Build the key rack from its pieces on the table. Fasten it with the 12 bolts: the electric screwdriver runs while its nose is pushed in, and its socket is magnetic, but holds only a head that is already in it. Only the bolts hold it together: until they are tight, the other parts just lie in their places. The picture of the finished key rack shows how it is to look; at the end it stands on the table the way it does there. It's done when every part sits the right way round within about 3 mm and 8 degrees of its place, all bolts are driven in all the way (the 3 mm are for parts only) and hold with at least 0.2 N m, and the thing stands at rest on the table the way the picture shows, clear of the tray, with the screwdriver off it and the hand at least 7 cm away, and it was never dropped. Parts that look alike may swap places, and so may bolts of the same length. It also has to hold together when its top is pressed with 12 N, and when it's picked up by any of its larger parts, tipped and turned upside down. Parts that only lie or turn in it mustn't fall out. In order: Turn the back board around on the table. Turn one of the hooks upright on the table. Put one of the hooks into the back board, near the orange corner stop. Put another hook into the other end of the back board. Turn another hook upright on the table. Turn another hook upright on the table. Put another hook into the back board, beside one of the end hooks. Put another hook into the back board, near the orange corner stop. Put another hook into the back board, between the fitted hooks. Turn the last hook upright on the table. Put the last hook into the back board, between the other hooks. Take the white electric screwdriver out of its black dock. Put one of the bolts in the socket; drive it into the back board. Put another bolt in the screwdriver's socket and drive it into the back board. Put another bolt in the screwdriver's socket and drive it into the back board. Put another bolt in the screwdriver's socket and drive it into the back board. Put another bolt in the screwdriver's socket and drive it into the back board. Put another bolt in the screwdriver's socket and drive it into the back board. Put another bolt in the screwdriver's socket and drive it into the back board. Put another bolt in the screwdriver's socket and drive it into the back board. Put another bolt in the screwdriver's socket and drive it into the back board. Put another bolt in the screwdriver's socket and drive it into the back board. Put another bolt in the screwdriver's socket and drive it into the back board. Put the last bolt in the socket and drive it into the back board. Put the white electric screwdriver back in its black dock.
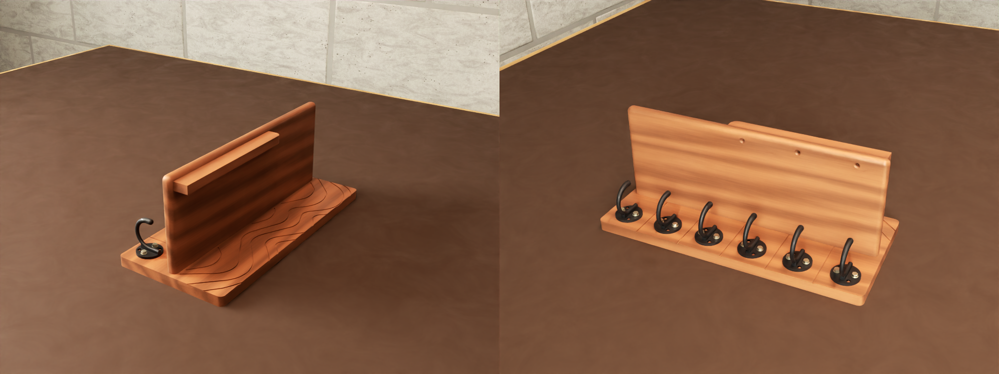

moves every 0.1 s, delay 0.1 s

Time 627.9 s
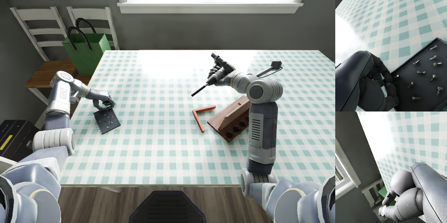C553 R547580376441473576516589543002t515521627i520532615m506543577r490538575l478536574e573625271 L420649367509598485407503463000t517463607i519443607m506457574r490460566l479461560e413601296 E500553

Lt500497500i500504501
Lt500496500i500503500
Lt500500499i500501499
Lt501498498i501504498m500500499r500500499l500500499
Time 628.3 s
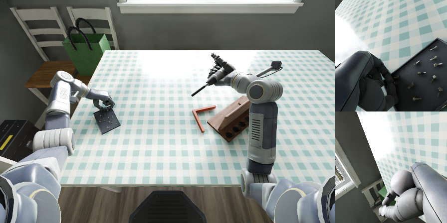C553 R547580376441473576516589543002t515521627i520532615m506543577r490538575l478536574e573625271 L420649367509599486407504463000t517460607i519447608m506457574r490460566l479461560e413601296 E500553

Lt501498498m500500497r500500497l501500497
hold
L499500497m500500497r500500497l501500497
L499497497m500500497r500500497
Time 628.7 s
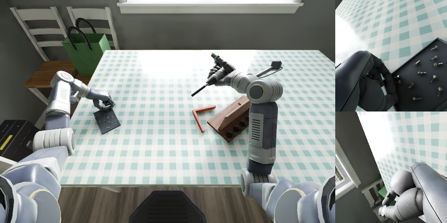C553 R547580376441473576516589543002t515521627i520532615m506543577r490538575l478536574e573625271 L420649367509599486407504463000t518459606i519448607m506457571r490460563l479461557e413601296 E500553

L500493498m500500497l500500498
L500490499t500497499r500499498l500499498
L500489499m500499498
L501489498r500499499l500499499
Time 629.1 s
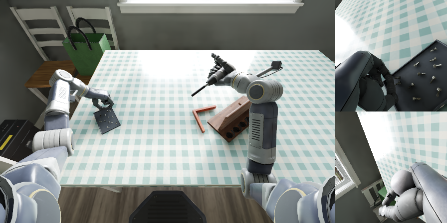C553 R547580376441473576516589543002t515521627i520532615m506543577r490538575l478536574e573625271 L420647366509598485407503463000t518459606i520449607m507457568r490460560l479461555e413601296 E500553

L501492498r500499499
hold
hold
hold
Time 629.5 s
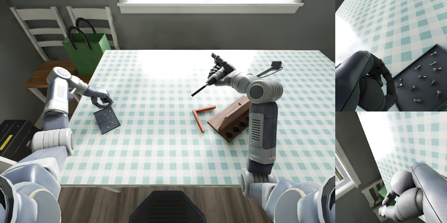C553 R547580376441473576516589543002t515521627i520532615m506543577r490538575l478536574e573625271 L420644366509598485407503463000t518459606i520449607m507456566r490458559l479459554e413601296 E500553

Ri501500500
hold
hold
Ri500499500
hold
Ri500499499
Ri500498498
hold
Ri500499500
hold
hold
Ri501498499
hold
hold
hold
hold
hold
hold
hold
hold
hold
hold
hold
hold
hold
hold
Ri500498498
hold
Ri500499499
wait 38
L500500499
L500503499
L501507499
L501509499
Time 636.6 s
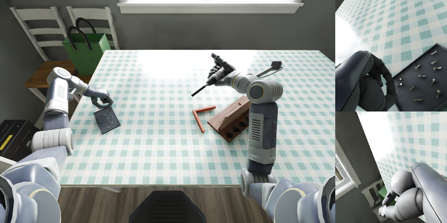C553 R547580376441473576516589543002t515521627i520532615m506543577r490538575l478536574e573625271 L420644366509598485407503463000t518459606i520449607m507456566r490458559l479459554e413601296 E500553

L501509499
L500506499
L500504499
Lt500500499i500499499m500500502r500500502l500500501
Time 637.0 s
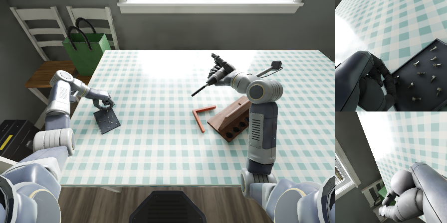C553 R547580376441473576516589543002t515521627i520532615m506543577r490538575l478536574e573625270 L420648366509598485407503463000t518459606i520449607m507456566r490458559l479459554e414602296 E500553

Lt500504500i499494500m500501505r500500503l501502503
Lt500507501i499491501m500499504r500500504l501503504
Li498492501m500499504l500502503
Lt500504500i499494501m500500502r500500502
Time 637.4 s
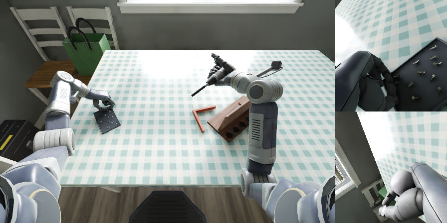C553 R547580376441473576516589543002t515521627i520532615m506543577r490538575l478536574e573625271 L420649367509598485407503463000t517463606i519444607m507456571r490458562l480462557e414601296 E500553

Lm500500502r500500502l500499501
Li499496502m500500501
Lm500500501r500501501l500499501
Lr500501501
Lm500501501l500500501
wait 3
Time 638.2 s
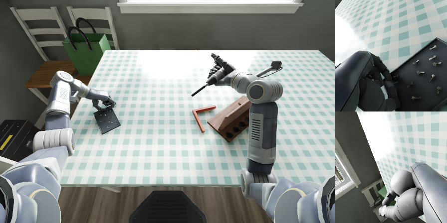C553 R547580376441473576516589543002t515521627i520532615m506543577r490538575l478536574e573625271 L420649367509598485407503463004t517467606i518440608m507457574r490459566l479461560e414601296 E500553

hold
hold
Li499498502
hold
hold
hold
Li499497502
hold
hold
hold
hold
hold
Li499498502
hold
hold
hold
hold
Li499497501
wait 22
L501497499
L501490499
L499485498500494501500i500499500e495503494
L497483496500484501500i500502499
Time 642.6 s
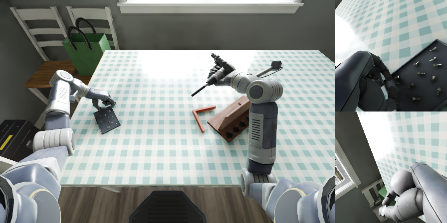C553 R547580376441473576516589543002t515521627i520532615m506543577r490538575l478536574e573625271 L420647366509598485407503463005t517467606i518437609m507457574r490459566l479461560e414601296 E500553

L497485494500476500500
L497488494500471500500
L497491494499468501500i500501499
Ri501500500 L497493493499467501500
